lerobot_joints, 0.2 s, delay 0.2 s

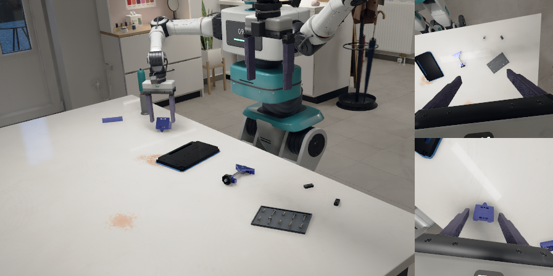R joints 88 67 -106 123 -100 76 17, 363 -285 50, 0 0 -100, 64 -77 0, 82. L joints -21 129 29 81 125 -97 10, 434 438 369, 0 0 -100, 0 100 0, 128. Torso joints 332. Base. Camera 1251 1300 703, -53 -76 -38, -80 59 -6
{"right_j1.pos": 88.3, "right_j2.pos": 67.1, "right_j3.pos": -105.9, "right_j4.pos": 122.7, "right_j5.pos": -100.2, "right_j6.pos": 75.6, "right_j7.pos": 17.0, "right_grip.pos": 64, "left_j1.pos": -21.2, "left_j2.pos": 129.0, "left_j3.pos": 28.9, "left_j4.pos": 81.0, "left_j5.pos": 125.5, "left_j6.pos": -97.1, "left_j7.pos": 10.3, "left_grip.pos": 100, "t1.pos": 331.9, "forward.pos": 0.0, "left.pos": 0.0, "turn_left.pos": 0.0}

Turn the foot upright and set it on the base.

{"right_j1.pos": 88.3, "right_j2.pos": 67.1, "right_j3.pos": -105.9, "right_j4.pos": 122.7, "right_j5.pos": -100.2, "right_j6.pos": 75.6, "right_j7.pos": 17.0, "right_grip.pos": 37, "left_j1.pos": -21.3, "left_j2.pos": 129.0, "left_j3.pos": 28.9, "left_j4.pos": 81.0, "left_j5.pos": 125.5, "left_j6.pos": -97.1, "left_j7.pos": 10.3, "left_grip.pos": 100, "t1.pos": 332.0, "forward.pos": -0.1, "left.pos": 0.0, "turn_left.pos": 0.0}
